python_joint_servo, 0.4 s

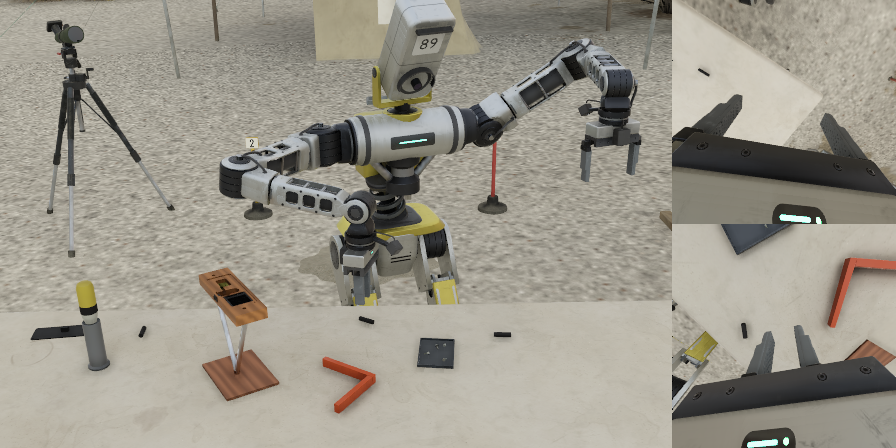R joints 93 58 -101 113 -92 81 2, 404 -239 129, 1 0 -100, 81 -59 1, 29. L joints -20 126 27 97 124 -87 21, 404 367 333, -1 0 -100, 0 100 0, 110. Torso joints 384. Base. Camera 1861 -698 922, -89 25 -38, 28 96 -4
right.servo_j([1.622, 1.004, -1.768, 1.978, -1.613, 1.417, 0.035])
right.gripper.move(0.029)
left.servo_j([-0.356, 2.206, 0.463, 1.697, 2.162, -1.526, 0.369])
left.gripper.move(0.110)
torso.move(0.384)
base.move(0.000, 0.000, 0.000)

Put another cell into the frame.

right.servo_j([1.495, 1.007, -1.860, 2.222, -1.828, 1.318, 0.559])
right.gripper.move(0.024)
left.servo_j([-0.363, 2.197, 0.462, 1.708, 2.151, -1.516, 0.375])
torso.move(0.390)
